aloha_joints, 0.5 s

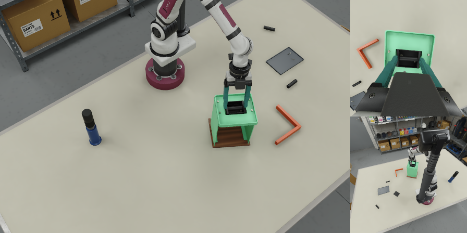R joints -10 13 112 -28 52 39, 392 24 963, 22 -14 -97, -54 -84 0, 61. Camera 899 -643 2135, -43 33 -84, 61 79 0
[-0.171, 0.232, 1.956, -0.491, 0.903, 0.675, 0.77]

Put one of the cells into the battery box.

[-0.171, 0.202, 1.919, -0.498, 0.981, 0.629, 0.76]
